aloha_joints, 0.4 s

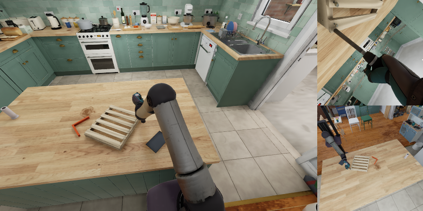R joints -18 57 5 88 20 -48 -108, 753 174 187, 86 -51 -11, 49 86 -13, 0, tips 35 64 102, 19 38 67, 5 37 68, -10 33 63, -22 31 60. Torso joints 680. Base. Camera 22 144 808, 70 -9 -71, -13 -99 0
[-0.312, 0.997, 0.085, 1.531, 0.345, -0.833, -1.881, 0.00, 0.035, 0.064, 0.102, 0.019, 0.038, 0.067, 0.005, 0.037, 0.068, -0.010, 0.033, 0.063, -0.022, 0.031, 0.060, 0.680, 0.000, 0.000, 0.000]

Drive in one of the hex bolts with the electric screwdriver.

[-0.318, 1.013, 0.081, 1.527, 0.345, -0.860, -1.883, 0.00, 0.034, 0.065, 0.102, 0.020, 0.048, 0.058, 0.006, 0.045, 0.056, -0.010, 0.043, 0.053, -0.022, 0.039, 0.047, 0.680, 0.000, 0.000, 0.000]
